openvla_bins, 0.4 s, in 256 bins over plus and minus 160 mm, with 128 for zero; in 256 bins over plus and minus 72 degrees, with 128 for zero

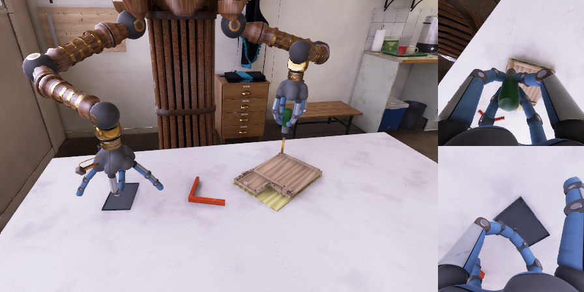R -338 157 908, -1 88 48, -14 -48 87, 0, tips 0 -6 162, 133 0 167, 0 8 162, -133 0 168. L 289 -107 1123, -5 87 48, 97 -6 22, 30, tips 0 25 178, 27 0 178, 2 -24 178, -22 0 177. Base. Camera 629, 1 -88 -48

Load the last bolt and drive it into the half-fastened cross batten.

162 87 130 135 148 131 0 128 128 128 128 128 128 128 128 128 128 128 128 150 126 132 124 120 143 19 128 128 128 128 128 128 128 128 128 128 128 128 128 128 128
